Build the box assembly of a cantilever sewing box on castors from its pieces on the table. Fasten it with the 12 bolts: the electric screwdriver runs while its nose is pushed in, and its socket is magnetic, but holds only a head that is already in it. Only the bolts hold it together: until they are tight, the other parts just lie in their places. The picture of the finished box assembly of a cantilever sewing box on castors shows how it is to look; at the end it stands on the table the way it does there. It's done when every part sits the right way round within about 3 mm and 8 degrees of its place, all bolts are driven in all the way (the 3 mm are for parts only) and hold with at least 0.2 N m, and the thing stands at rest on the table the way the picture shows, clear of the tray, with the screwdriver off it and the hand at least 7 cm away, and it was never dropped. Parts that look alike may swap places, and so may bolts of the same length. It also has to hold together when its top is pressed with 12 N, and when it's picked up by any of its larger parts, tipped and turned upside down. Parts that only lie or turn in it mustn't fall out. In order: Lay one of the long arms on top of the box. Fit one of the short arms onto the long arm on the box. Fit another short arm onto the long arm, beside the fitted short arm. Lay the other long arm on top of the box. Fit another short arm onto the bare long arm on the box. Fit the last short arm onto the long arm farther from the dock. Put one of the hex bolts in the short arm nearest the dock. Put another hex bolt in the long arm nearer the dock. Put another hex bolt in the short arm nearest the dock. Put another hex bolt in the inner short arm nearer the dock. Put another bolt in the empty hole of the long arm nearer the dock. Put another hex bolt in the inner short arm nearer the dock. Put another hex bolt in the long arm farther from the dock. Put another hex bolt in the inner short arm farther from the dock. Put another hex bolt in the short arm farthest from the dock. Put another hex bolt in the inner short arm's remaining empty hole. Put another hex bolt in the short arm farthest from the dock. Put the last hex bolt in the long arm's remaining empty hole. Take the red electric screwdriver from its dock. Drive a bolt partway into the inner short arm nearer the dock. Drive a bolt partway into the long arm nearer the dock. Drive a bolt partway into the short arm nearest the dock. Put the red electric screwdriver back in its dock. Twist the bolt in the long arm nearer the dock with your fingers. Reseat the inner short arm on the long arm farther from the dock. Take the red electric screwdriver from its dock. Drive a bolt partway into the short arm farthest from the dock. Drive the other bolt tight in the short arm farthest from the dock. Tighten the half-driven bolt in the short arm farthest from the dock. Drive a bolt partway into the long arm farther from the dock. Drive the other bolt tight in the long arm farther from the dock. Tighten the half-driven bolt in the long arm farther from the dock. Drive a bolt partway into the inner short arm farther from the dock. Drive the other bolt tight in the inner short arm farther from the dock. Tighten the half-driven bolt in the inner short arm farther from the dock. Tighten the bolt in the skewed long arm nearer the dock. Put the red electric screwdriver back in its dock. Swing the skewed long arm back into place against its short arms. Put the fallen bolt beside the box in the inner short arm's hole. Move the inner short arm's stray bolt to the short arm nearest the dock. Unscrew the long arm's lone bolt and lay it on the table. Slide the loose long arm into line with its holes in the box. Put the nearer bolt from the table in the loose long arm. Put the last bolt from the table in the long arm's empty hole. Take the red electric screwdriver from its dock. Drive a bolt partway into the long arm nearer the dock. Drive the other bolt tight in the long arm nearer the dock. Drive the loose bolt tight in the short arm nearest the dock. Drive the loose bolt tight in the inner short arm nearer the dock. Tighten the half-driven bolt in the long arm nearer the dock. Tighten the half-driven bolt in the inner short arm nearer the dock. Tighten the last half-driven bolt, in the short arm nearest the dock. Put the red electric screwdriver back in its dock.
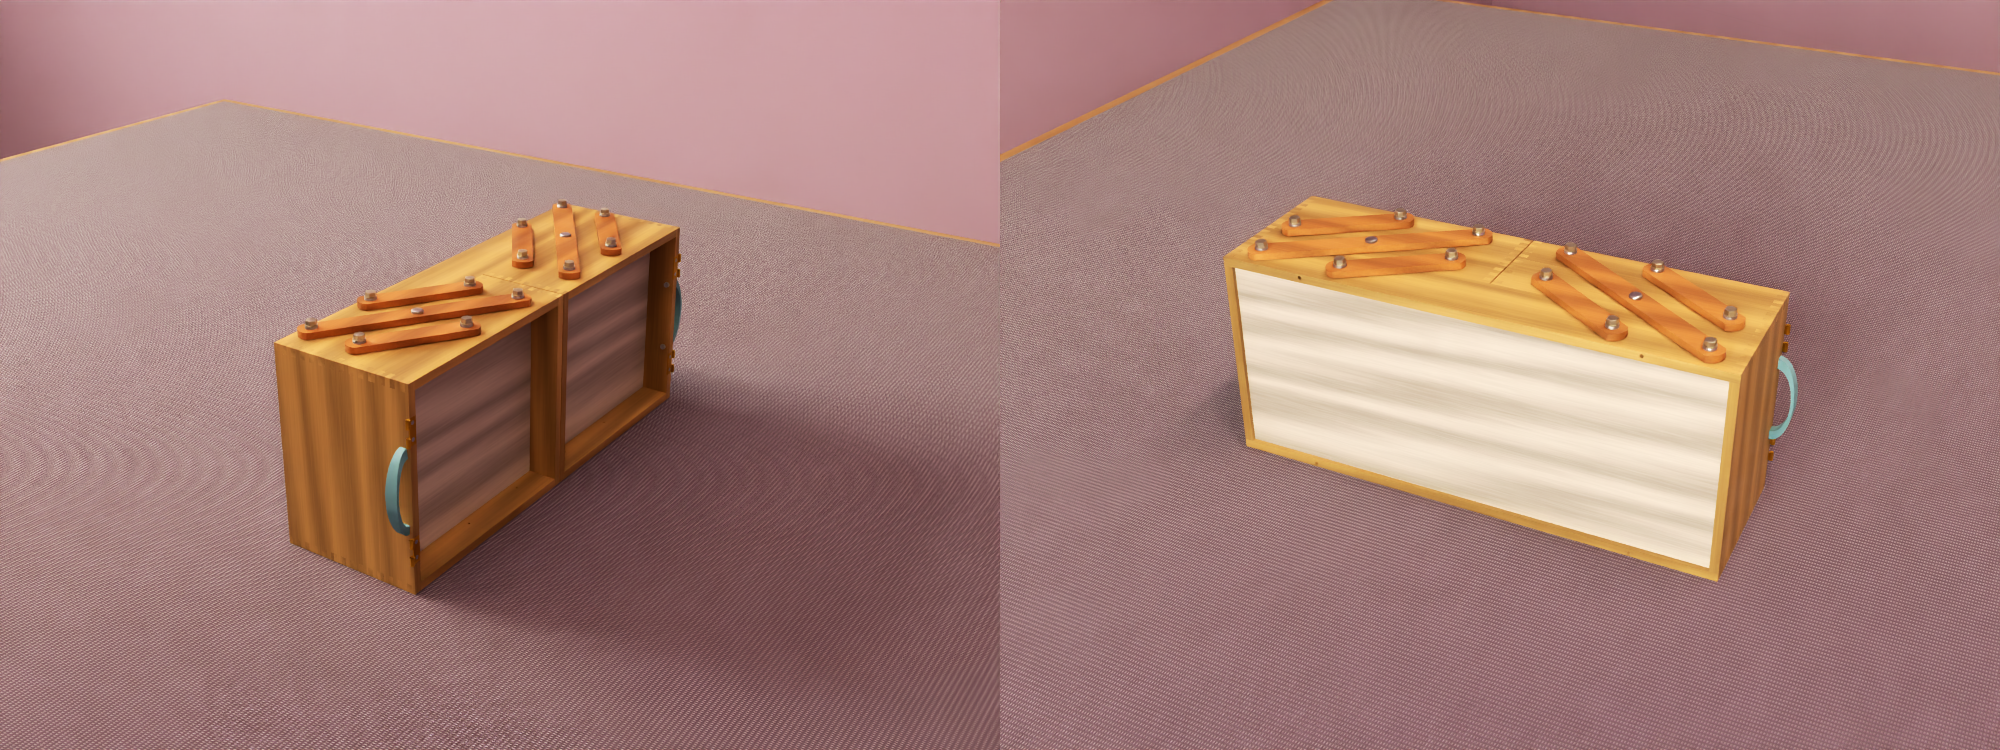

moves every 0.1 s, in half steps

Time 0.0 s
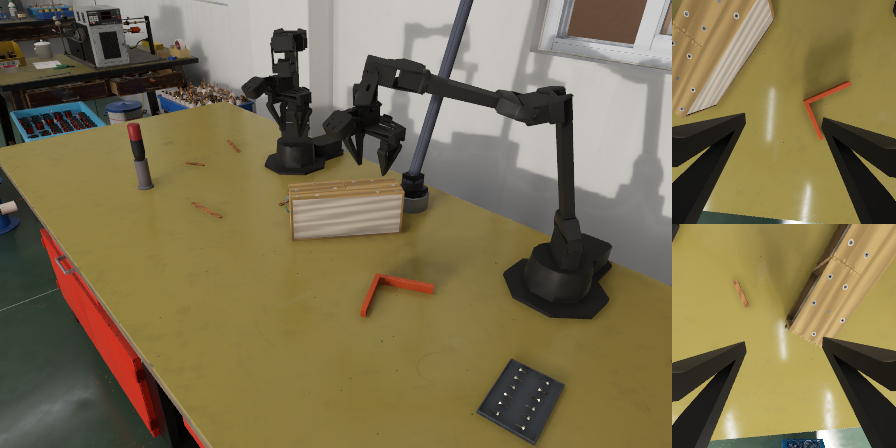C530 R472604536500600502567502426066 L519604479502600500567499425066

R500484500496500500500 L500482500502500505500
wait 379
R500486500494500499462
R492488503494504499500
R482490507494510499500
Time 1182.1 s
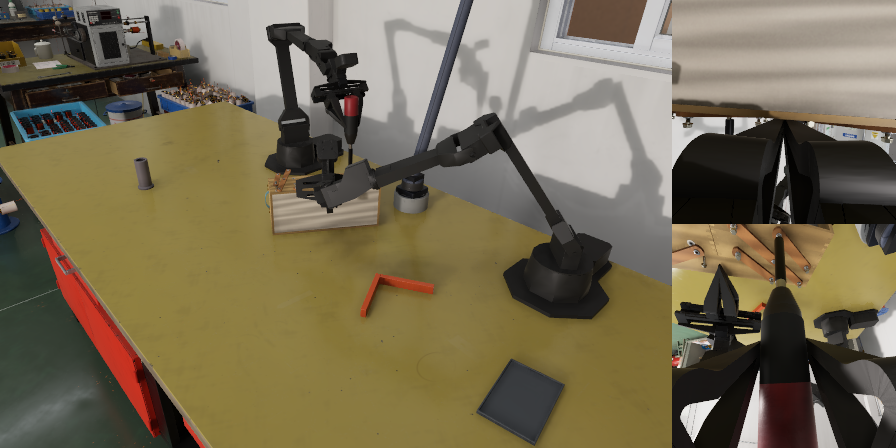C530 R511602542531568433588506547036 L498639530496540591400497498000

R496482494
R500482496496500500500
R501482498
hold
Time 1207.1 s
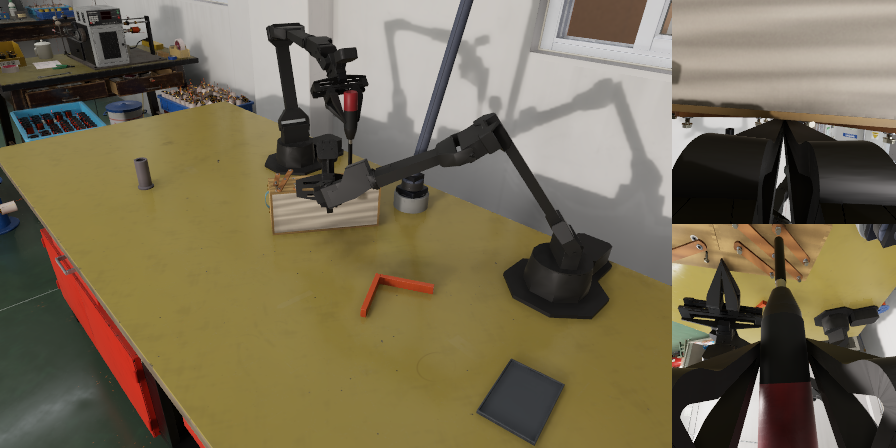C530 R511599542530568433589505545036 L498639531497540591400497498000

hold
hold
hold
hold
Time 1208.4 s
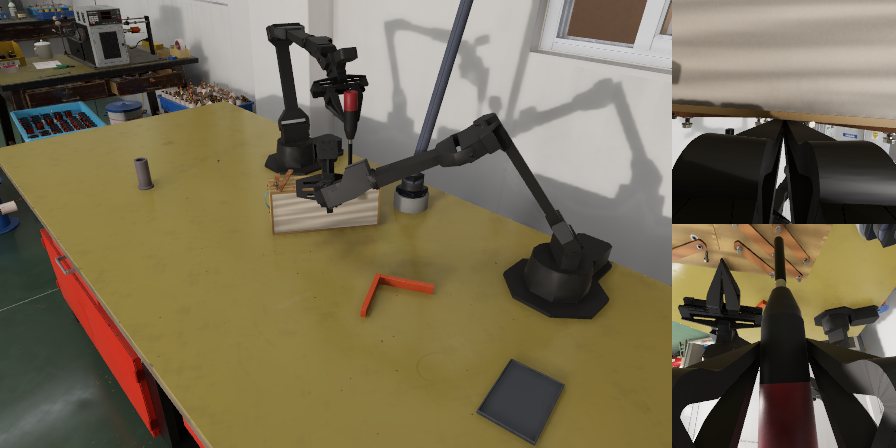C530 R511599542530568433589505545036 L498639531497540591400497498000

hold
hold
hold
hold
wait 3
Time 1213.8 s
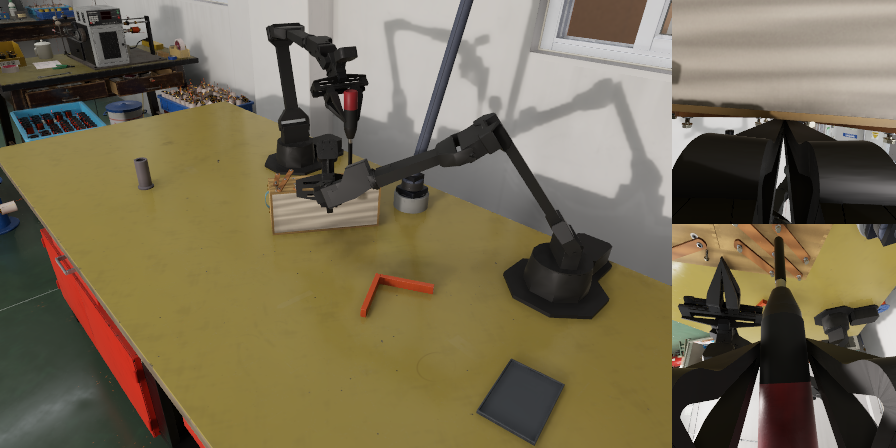C530 R511598542530568433589505545036 L498639531497540591400497498000

hold
hold
hold
hold
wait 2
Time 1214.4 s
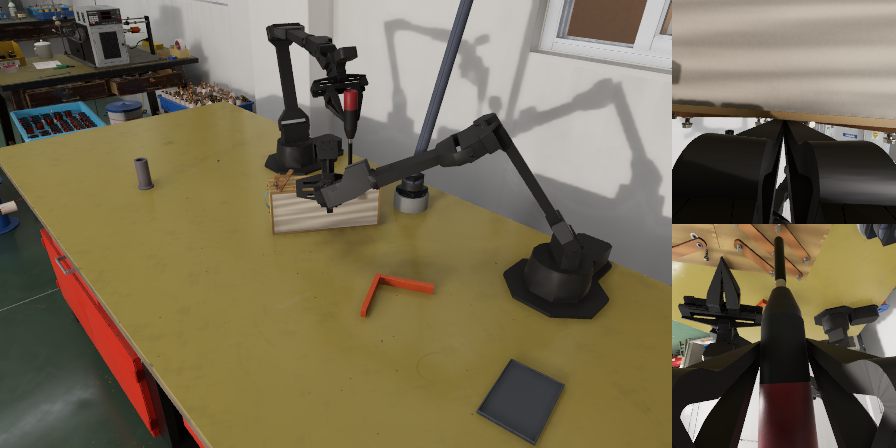C530 R511598542530568433589505545036 L498639531497540591400497498000

hold
hold
hold
hold
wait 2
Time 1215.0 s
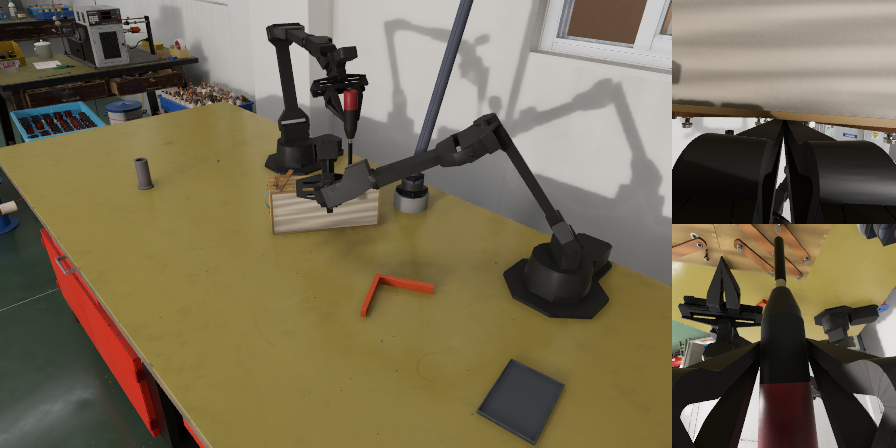C530 R511598542530568433589505545036 L498639531497540591400497498000

hold
hold
hold
hold
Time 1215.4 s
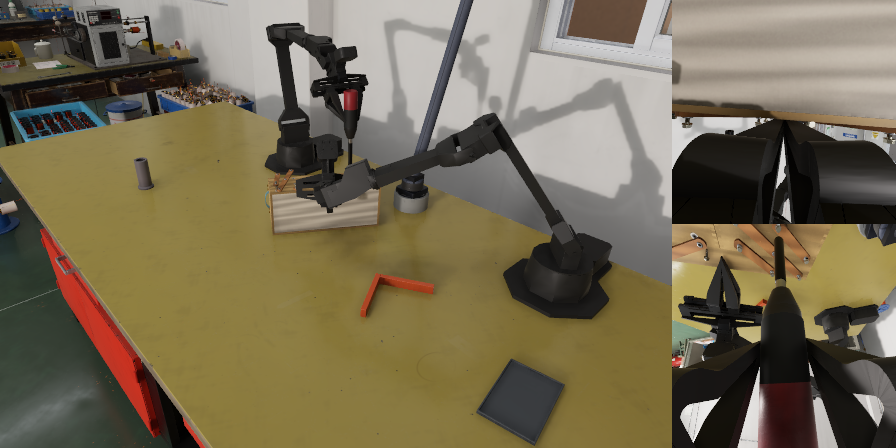C530 R511598542530568433589505545036 L498639531497540591400497498000

hold
hold
hold
hold
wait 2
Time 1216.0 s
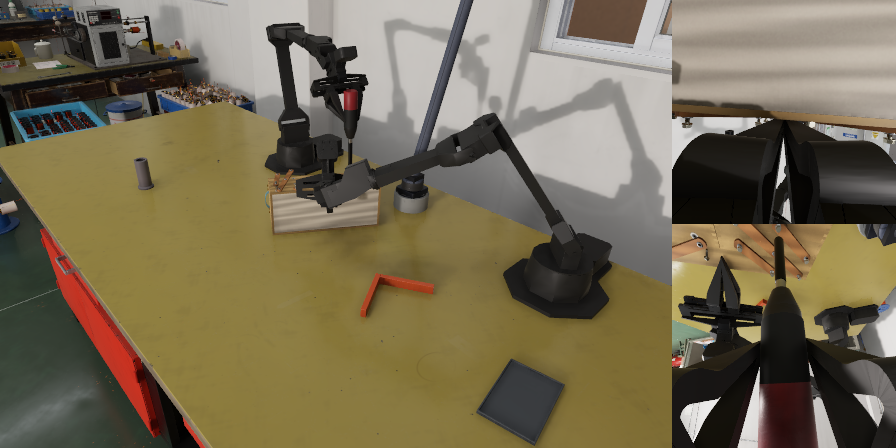C530 R511598542530568433589505545036 L498639531497540591400497498000

hold
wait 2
R507460494
R516460489491498496500
R531460483493494497500
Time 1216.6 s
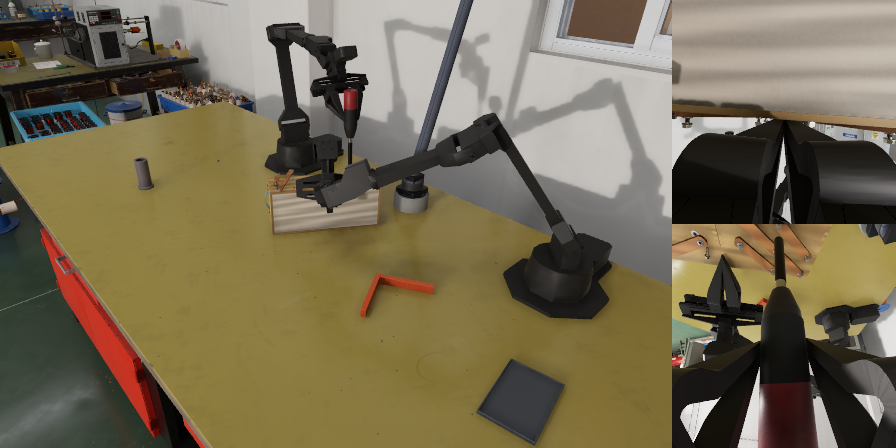C530 R511597541530567432589506545036 L498639531497540591400497498000

R547462477495490498500
R562462473495488498500
R570462470495486498500
R567468473495488498500
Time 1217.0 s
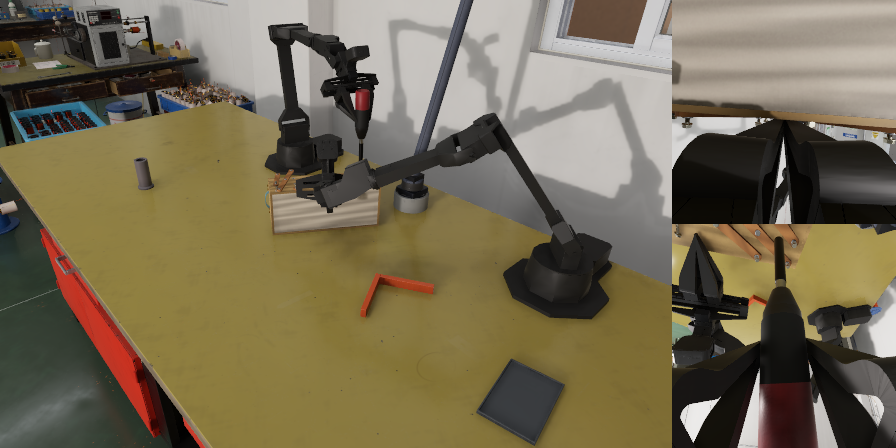C530 R519597537533569435586506550036 L498639531497540591400497498000

R555476479496488498500
R540478485
R527472488493494497500
R517466490
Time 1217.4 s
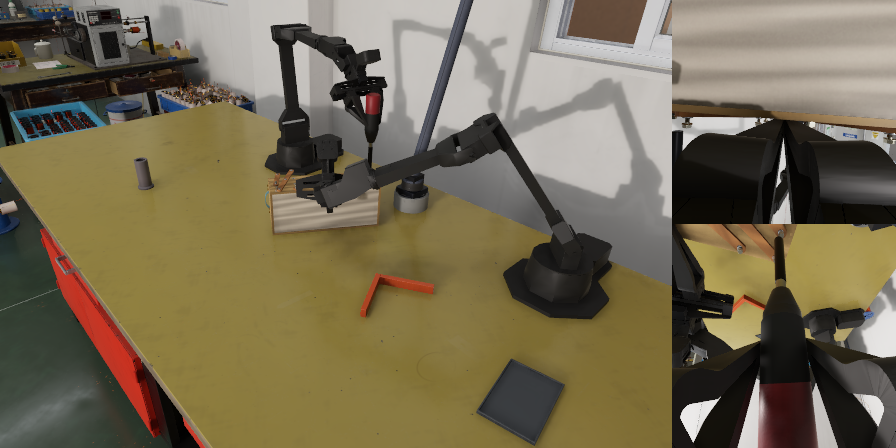C530 R524599535535570438584505553036 L498639531497540591400497498000

R515462491490498493500
hold
hold
hold
R511464494489498495500
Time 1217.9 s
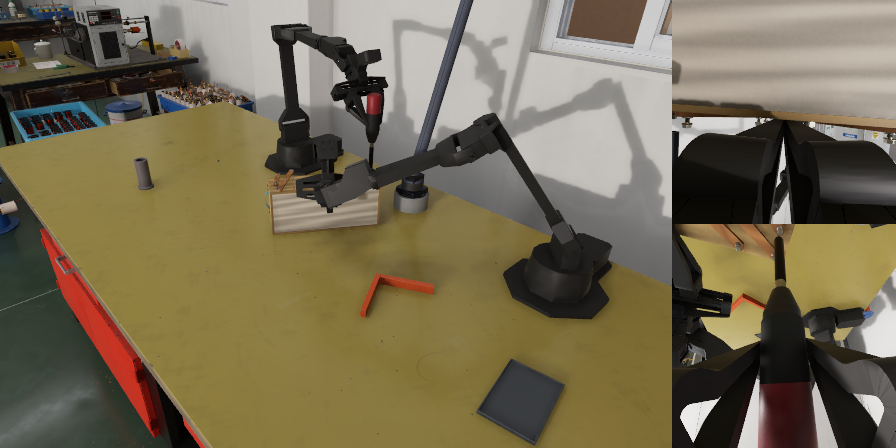C530 R525599535535570438584505553036 L498639531497540591400497498000

hold
hold
hold
hold
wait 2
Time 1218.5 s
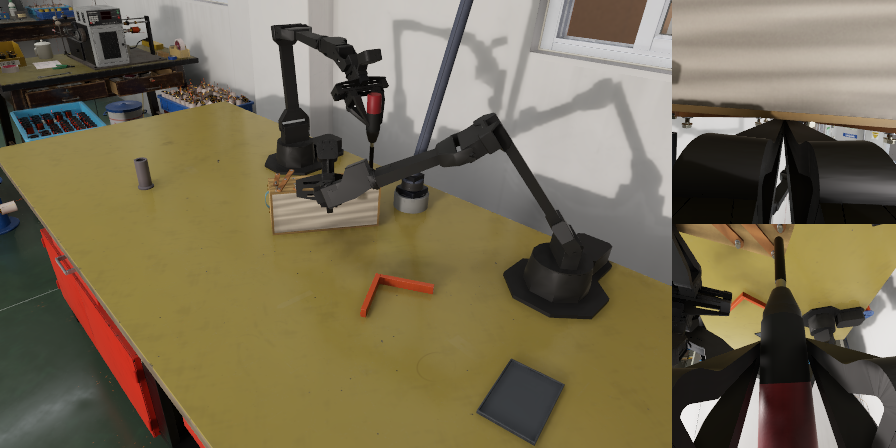C530 R525598535535570437584506554036 L498639531497540591400497498000

hold
hold
hold
hold
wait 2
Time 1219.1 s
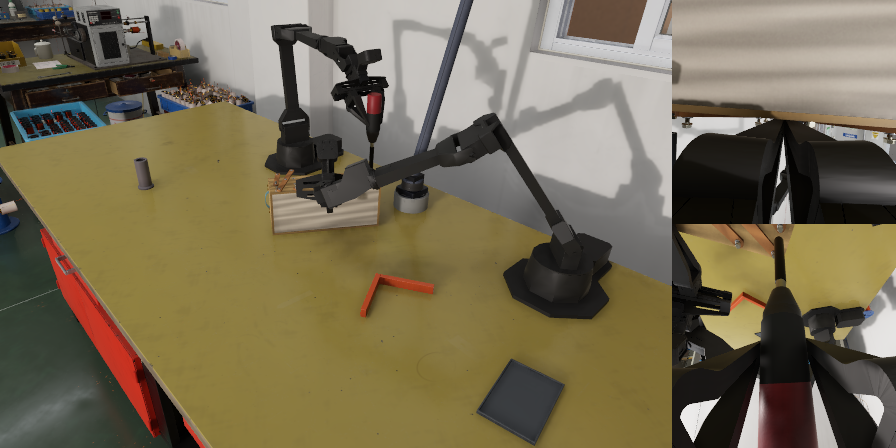C530 R525598535535570437584506554036 L498639531497540591400497498000

R508466497
hold
hold
hold
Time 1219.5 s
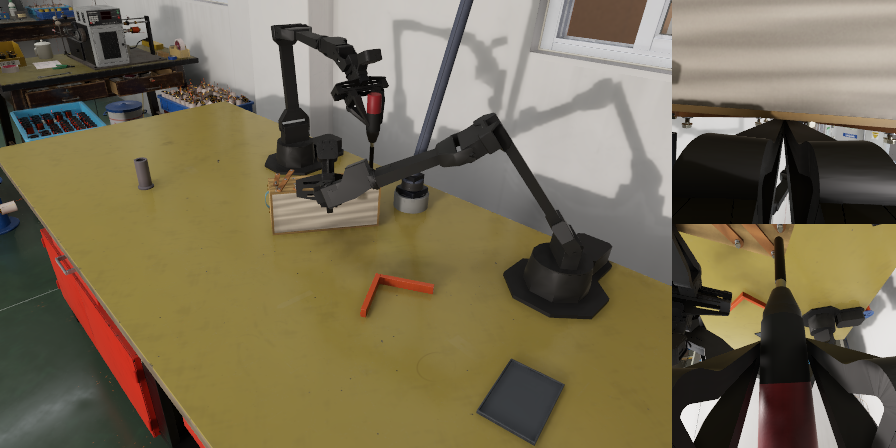C530 R525598535535570437584506554036 L498639531497540591400497498000

hold
hold
hold
hold
hold
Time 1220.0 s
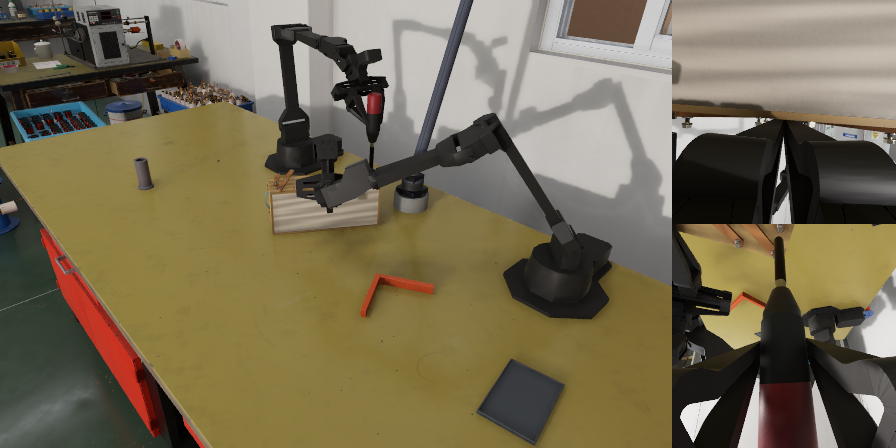C530 R525598535535569437584506554036 L498639531497540591400497498000

hold
hold
hold
hold
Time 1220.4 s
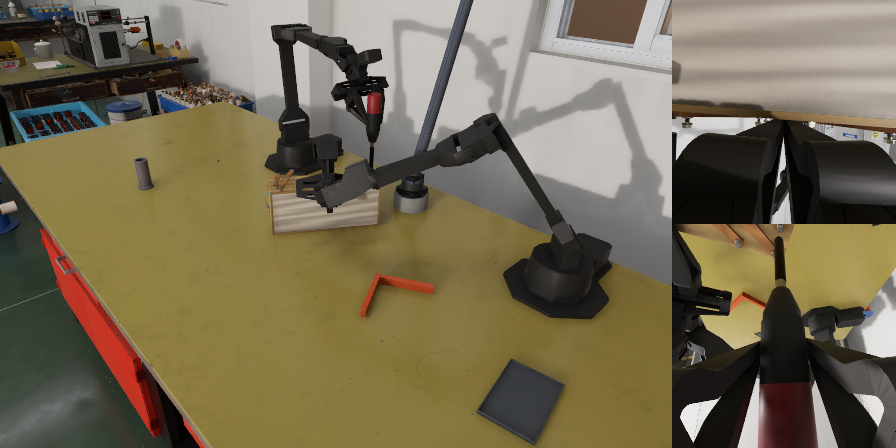C530 R525598535535569437584506554036 L498639531497540591400497498000

hold
hold
hold
hold
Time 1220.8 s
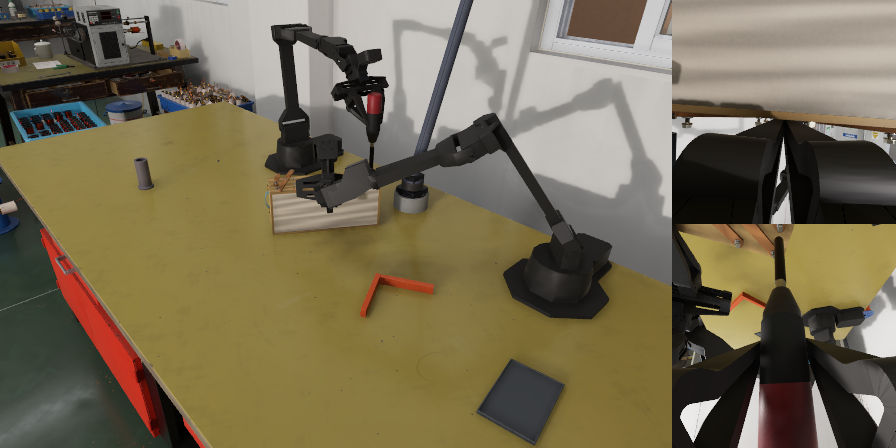C530 R525598535535569437584506554036 L498639531497540591400497498000

hold
hold
hold
hold
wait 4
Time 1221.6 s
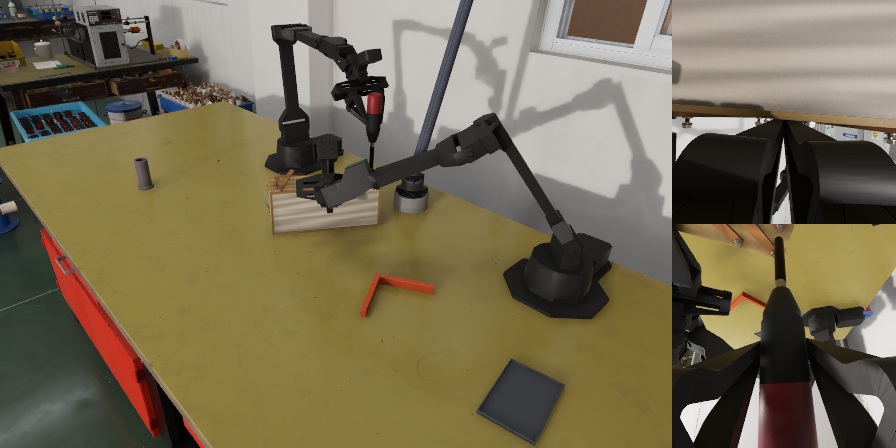C530 R525598535535569437584506554036 L498639531497540591400497498000

hold
hold
hold
hold
hold
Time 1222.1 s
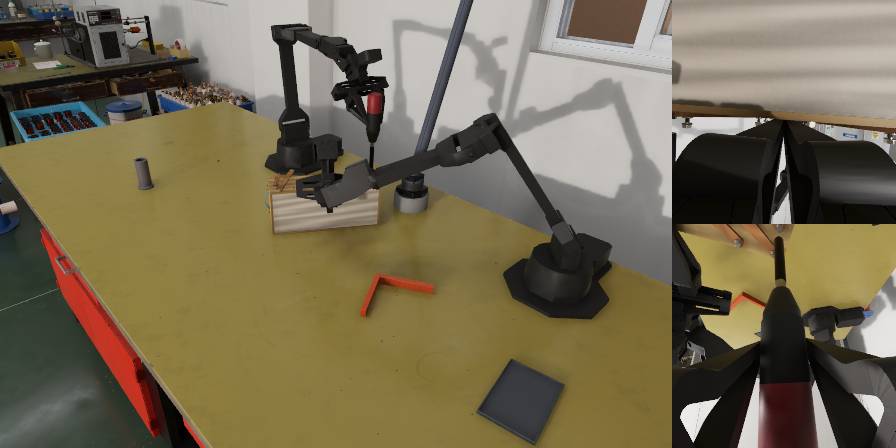C530 R525598535535569437584506554036 L498639531497540591400497498000

hold
R506466501
R503464508
R503466512
R502468514
R503468512
R503468508
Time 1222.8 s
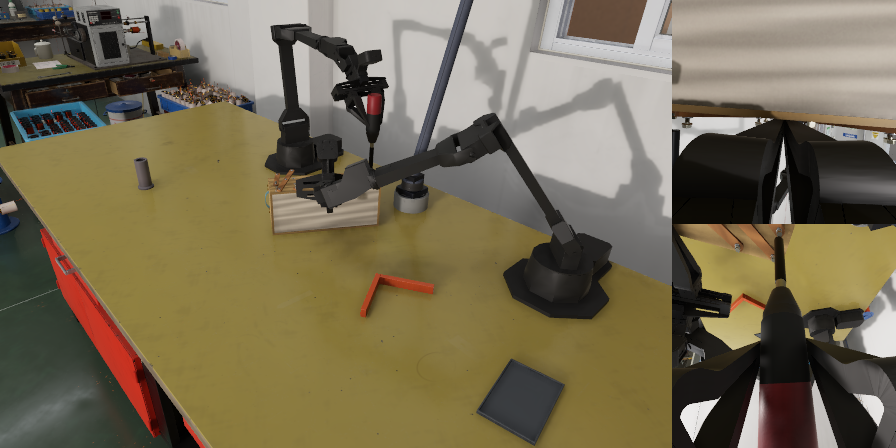C530 R525599536535570438584506554036 L498639531497540591400497498000

R502470505
R502470505
R502470505
R503468503
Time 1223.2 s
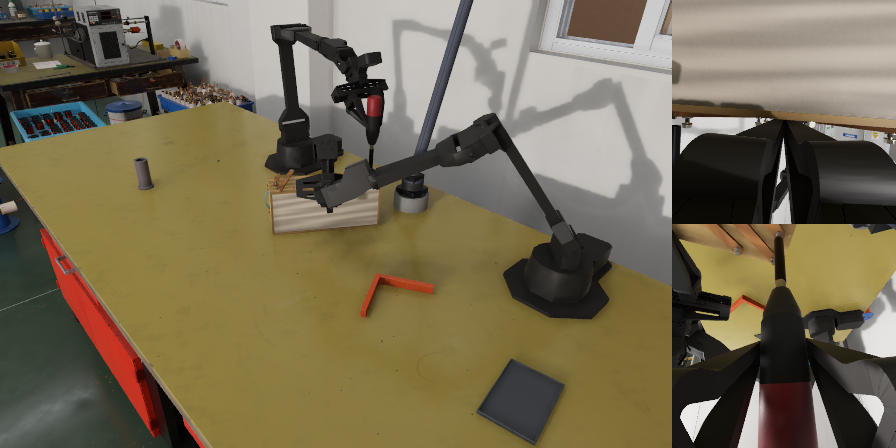C530 R525600536535570438584506554036 L498639531497540591400497498000

R503468503
R503470503
R503470503490500493500
hold
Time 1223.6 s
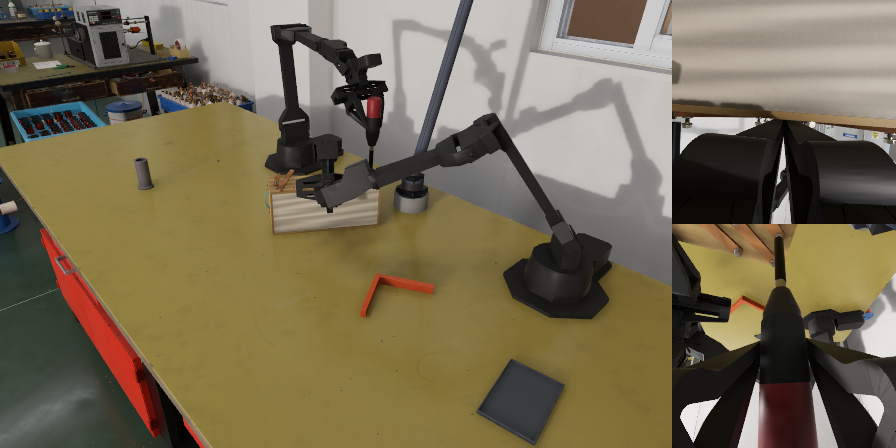C530 R525601536535570437584506554036 L498639531497540591400497498000

R503468503
hold
R503466503
hold
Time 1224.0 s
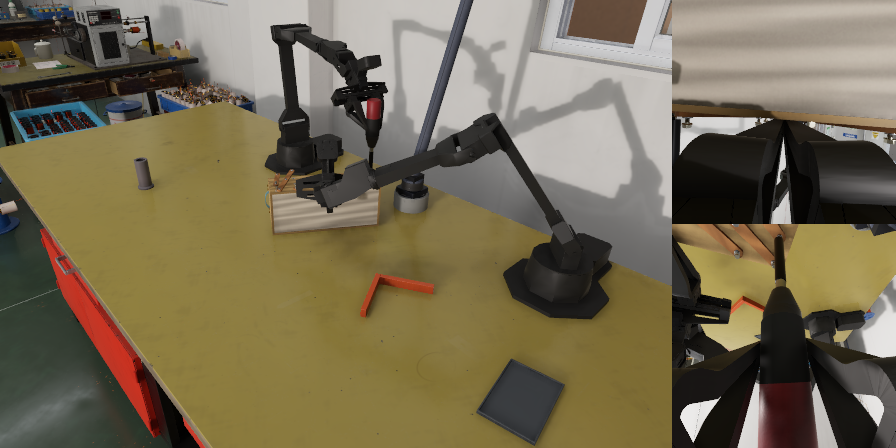C530 R525602536535570437584506554036 L498639531497540591400497498000

hold
hold
hold
hold
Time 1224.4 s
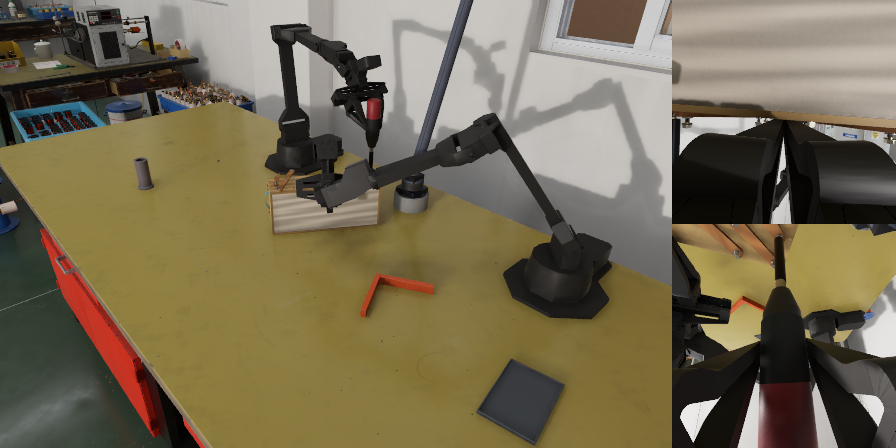C530 R525602536535569437584506554036 L498639531497540591400497498000

hold
hold
hold
R501466498492500494500
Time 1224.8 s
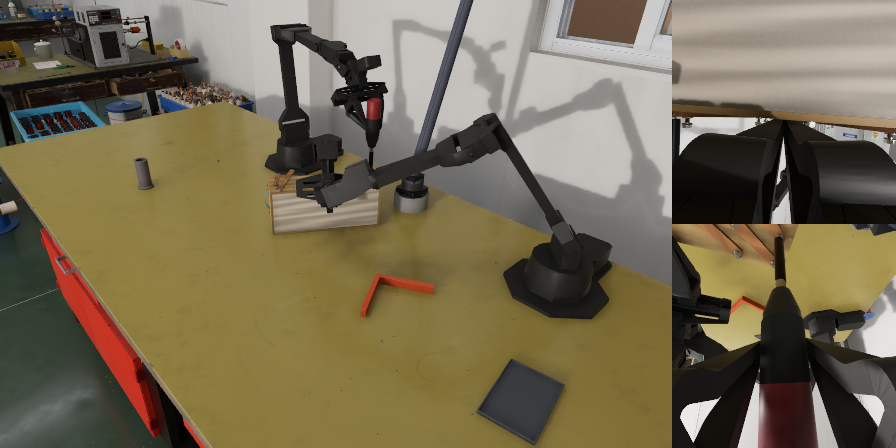C530 R525602536535569437584506554036 L498639531497540591400497498000

R500470491494502495500
R499472488
hold
R498470486493502497500
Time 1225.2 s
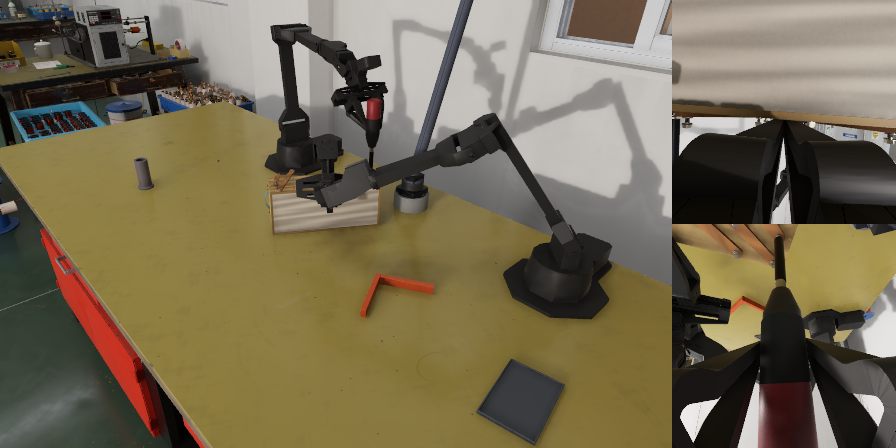C530 R525602536535569437584506554036 L498639531497540591400497498000

hold
R496474489
R495478491495502498500
hold
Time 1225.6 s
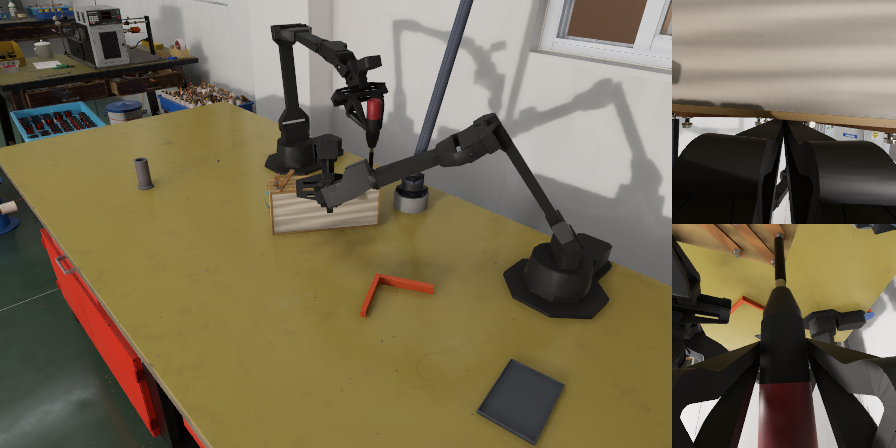C530 R525602536535569437584506554036 L498639531497540591400497498000

R495480491
hold
hold
R500480496
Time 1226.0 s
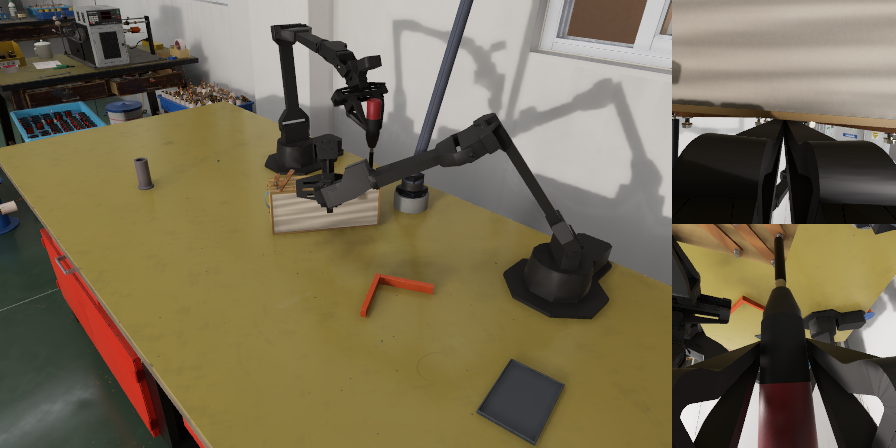C530 R525602536535569437584506554036 L498639531497540591400497498000

R503480497495500498500
R504480500
R506480501495498498500
hold
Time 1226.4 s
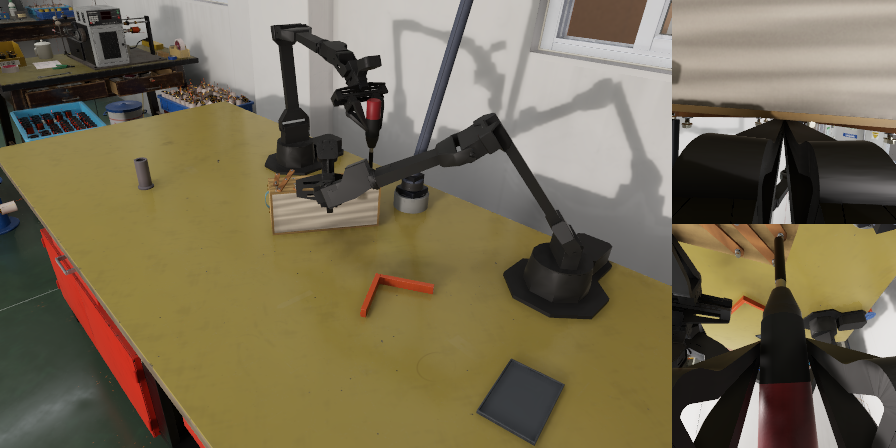C530 R525602535535569437584506553036 L498639531497540591400497498000

hold
R503480499
R500480496495500496500
R498480495
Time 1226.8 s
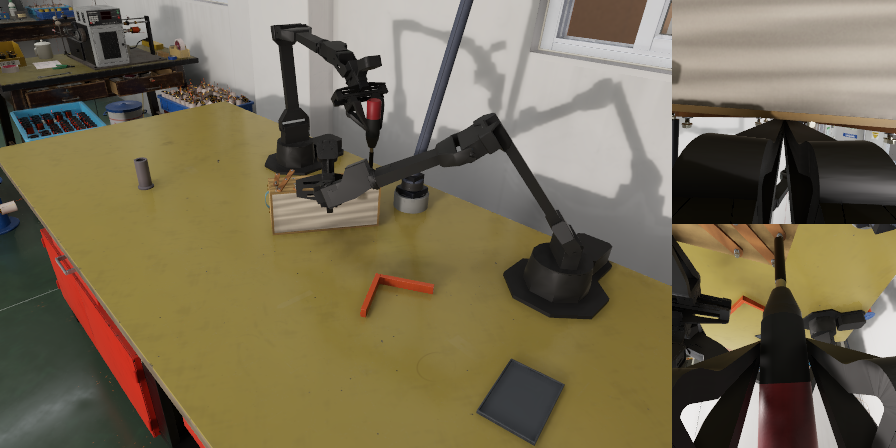C530 R525602536535569437584506554036 L498639531497540591400497498000

hold
hold
R497480492
R499480493
hold
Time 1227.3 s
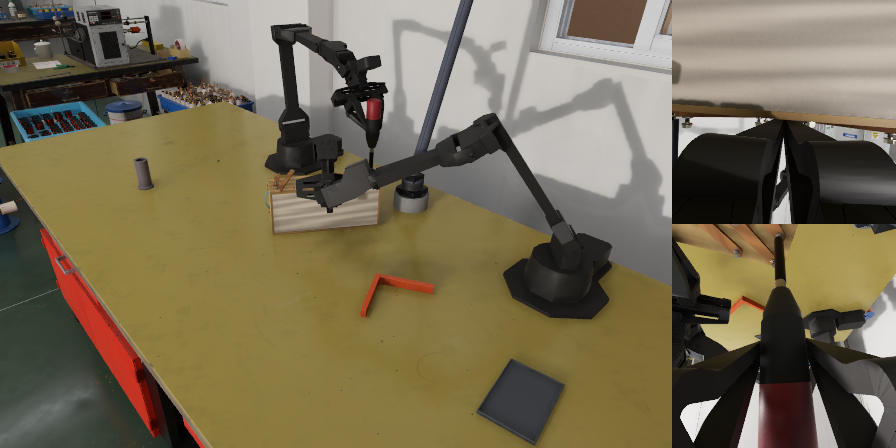C530 R525602535535569437584506554036 L498639531497540591400497498000

hold
hold
hold
hold
hold
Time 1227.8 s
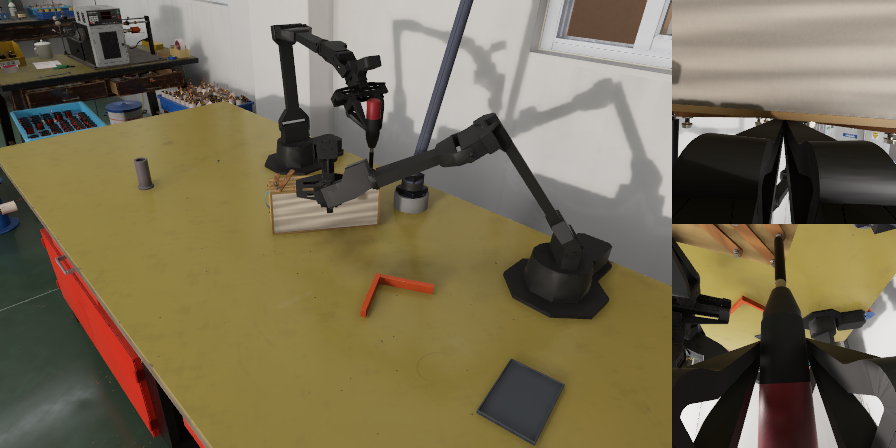C530 R525602535535569437584506554036 L498639531497540591400497498000

hold
hold
hold
R499482493
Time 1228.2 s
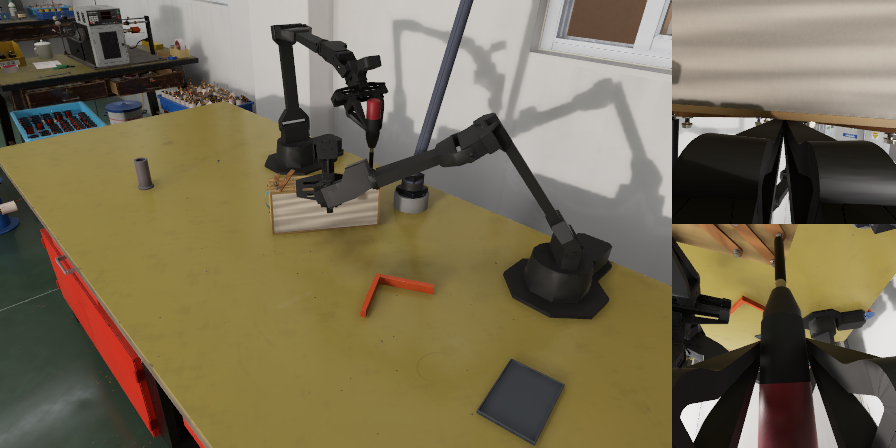C530 R525602535535569437584506554036 L498639531497540591400497498000

R496486494496502498500
R494484495
R493478497495502498500
R493476497
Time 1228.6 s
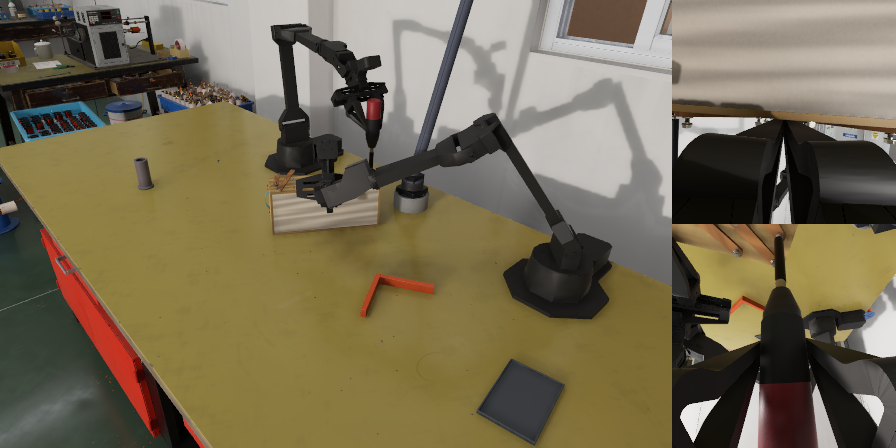C530 R525602535535569437584506553036 L498639531497540591400497498000

R494478495
R494480493
hold
R494478495
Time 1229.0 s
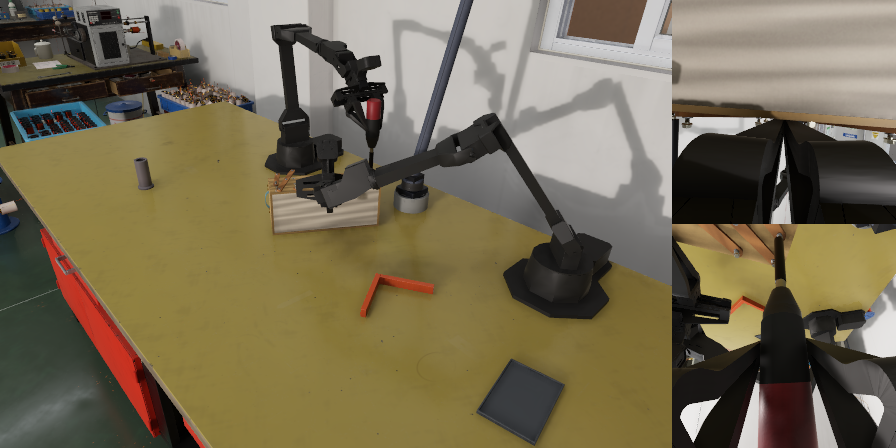C530 R525602535535569437584506553036 L498639531497540591400497498000

R496476500
R498476504493500497500
R499474506
R502474505
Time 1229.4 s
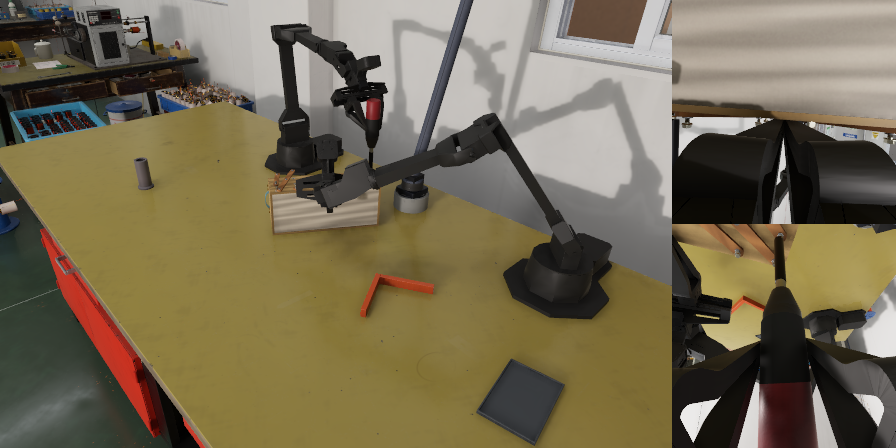C530 R525602535535569437584506553036 L498639531497540591400497498000

R504474500
R507474499495498496500
R508474497
R505474494
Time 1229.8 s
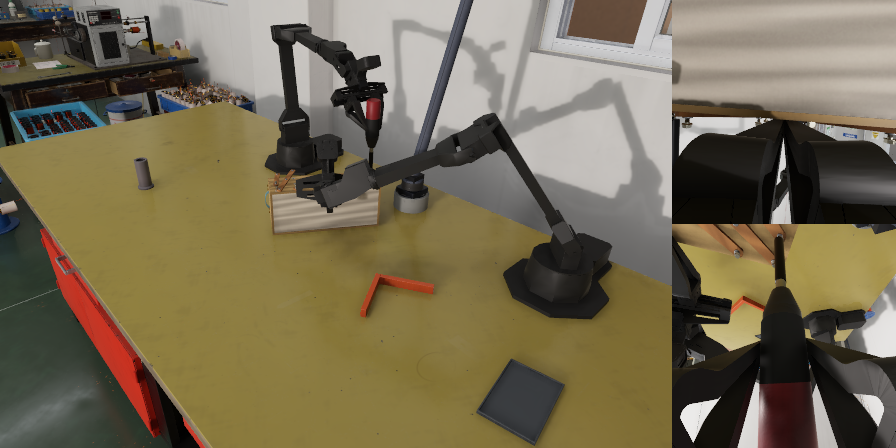C530 R525602536535569437584506553036 L498639531497540591400497498000

R500474489493500497500
R497474488493502497500
R495474487
R494474489
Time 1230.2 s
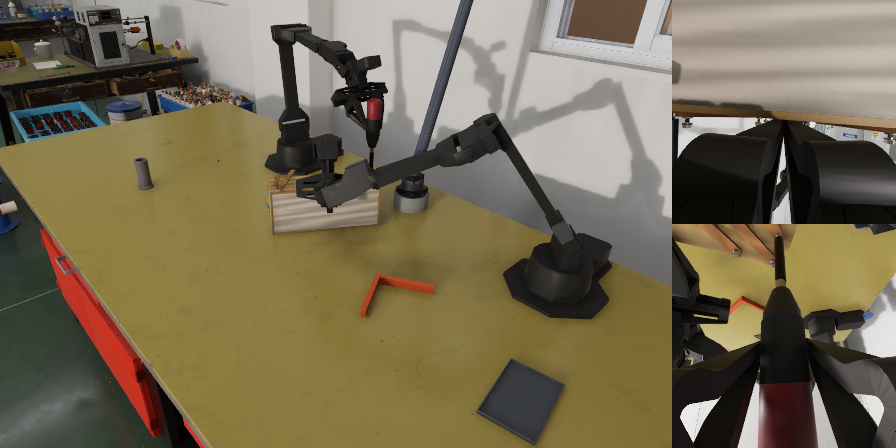C530 R525602536535569437584506554036 L498639531497540591400497498000

R492474494
R492476499
R495476502
R497476501495500498500
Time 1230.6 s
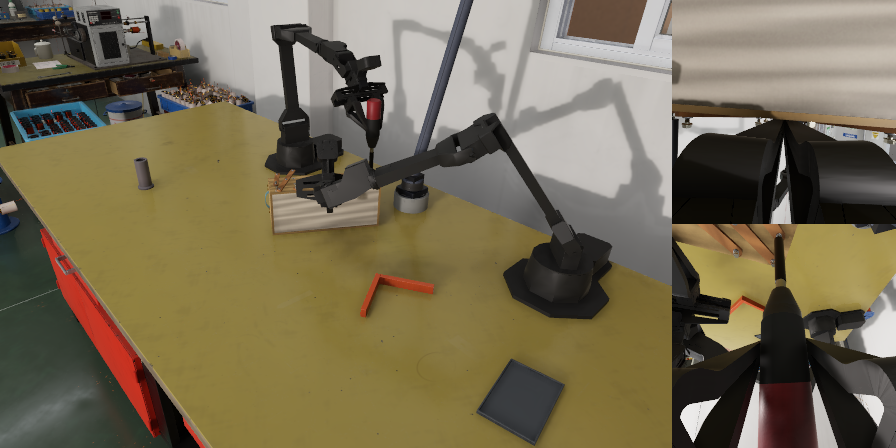C530 R525602536535569437584506553036 L498639531497540591400497498000

R500480500
R501482498
R502482496
hold
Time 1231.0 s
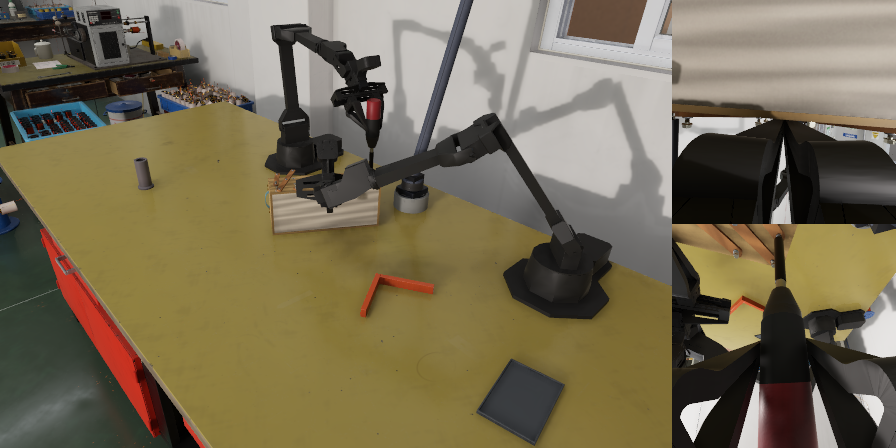C530 R525602536535569437584506554036 L498639531497540591400497498000

hold
hold
hold
hold
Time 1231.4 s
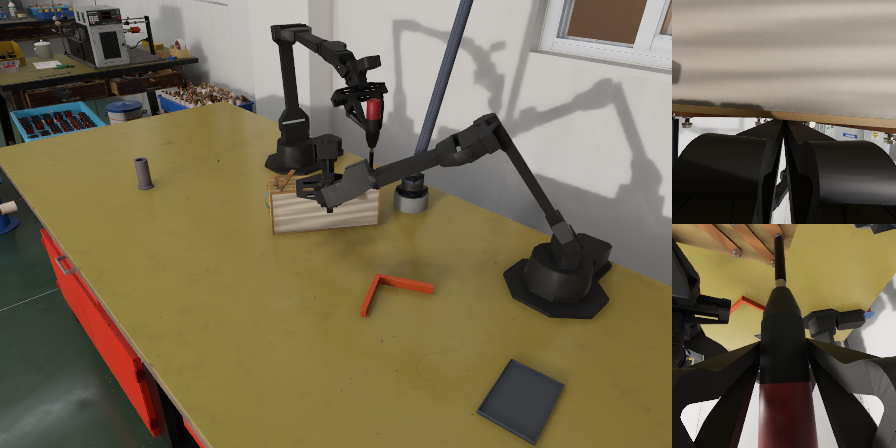C530 R525602536535569437584506554036 L498639531497540591400497498000

hold
hold
R495480496495502498500
R491480496
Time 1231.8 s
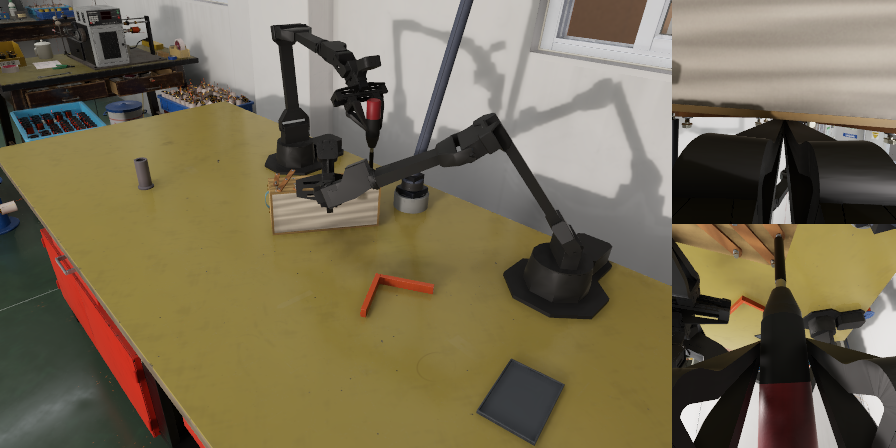C530 R525602536535569437584506554036 L498639531497540591400497498000

R489478495
R488478492
R488480492
R491484491495502498500
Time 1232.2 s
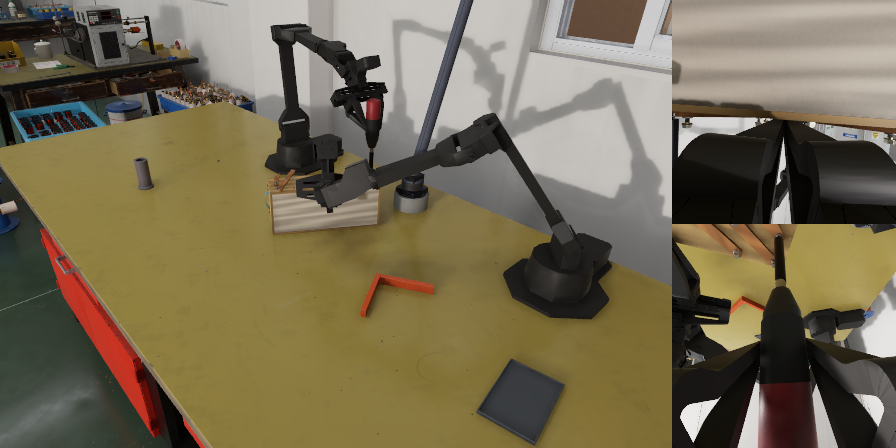C530 R525602536536569437584505553036 L498639531497540591400497498000

hold
R491482491
hold
hold
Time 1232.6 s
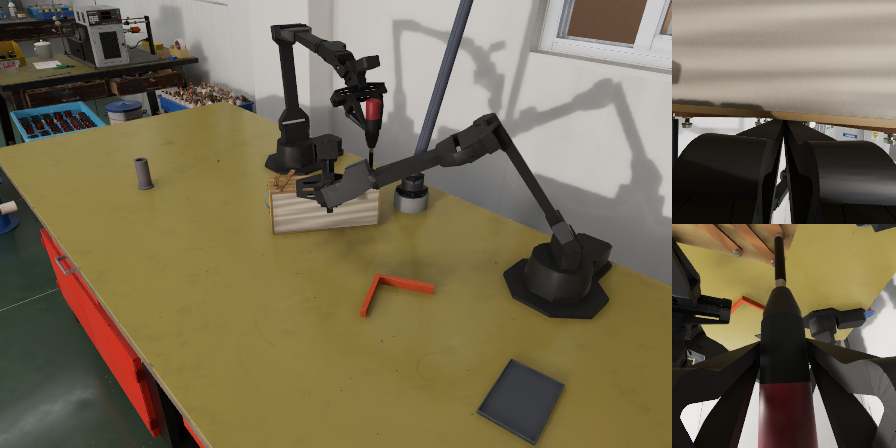C530 R525602535536569437585505553036 L498639531497540591400497498000

R495482496
R501480498494500499500
R503480499
hold
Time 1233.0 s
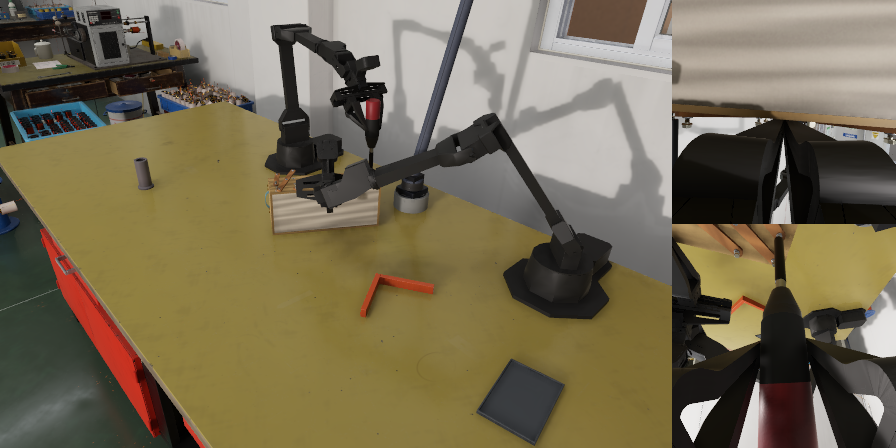C530 R525602535535569437585505553036 L498639531497540591400497498000

hold
hold
R498480495
R494480493
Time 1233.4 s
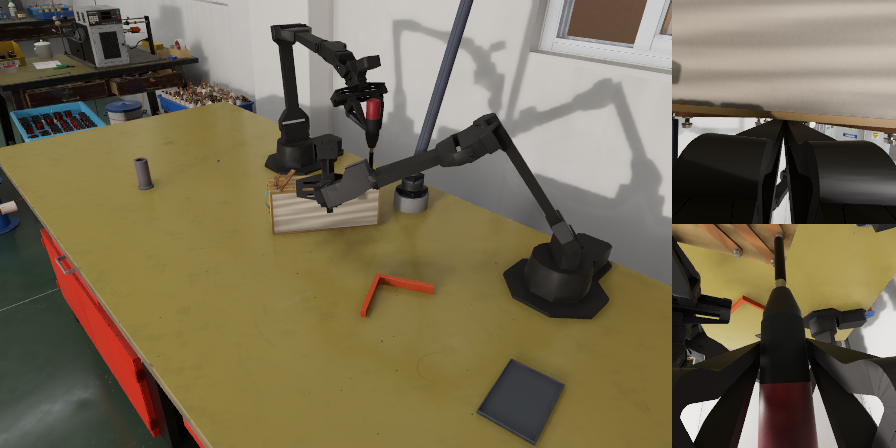C530 R525602535535569437585506553036 L498639531497540591400497498000

R492480492495502498500
hold
hold
hold
